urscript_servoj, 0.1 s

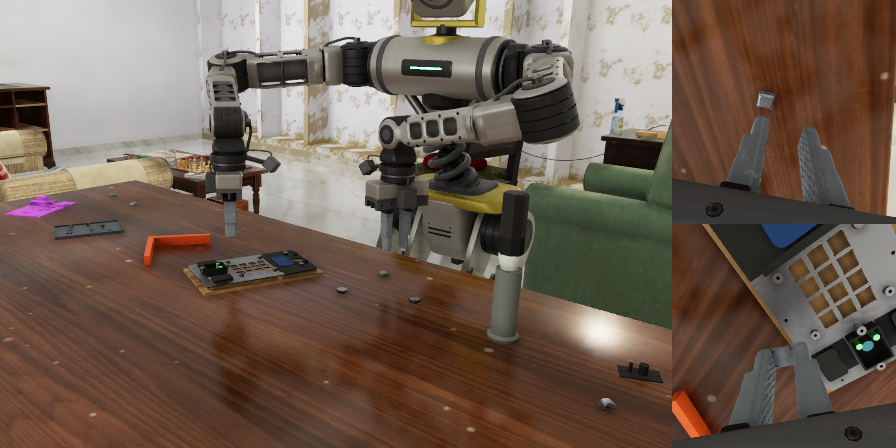R joints 84 47 -101 98 -96 75 -85, 452 -216 834, 0 0 -100, 68 74 0, 16. L joints 82 27 -106 125 -108 78 -13, 285 60 827, 0 0 -100, -91 41 0, 25. Torso joints 390. Base. Camera 1239 701 1194, -74 -61 -28, -64 77 2
servoj([1.4743, 0.8117, -1.7710, 1.7070, -1.6799, 1.3166, -1.4833]) # right
rq_move(217) # right
servoj([1.4312, 0.4644, -1.8525, 2.1799, -1.8773, 1.3667, -0.2247]) # left
rq_move(196) # left
set_torso([0.390])
set_base([0.000, 0.000, 0.0000])

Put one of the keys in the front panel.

servoj([1.4600, 0.6631, -1.7591, 1.6176, -1.6723, 1.3231, -1.6379]) # right
rq_move(225) # right
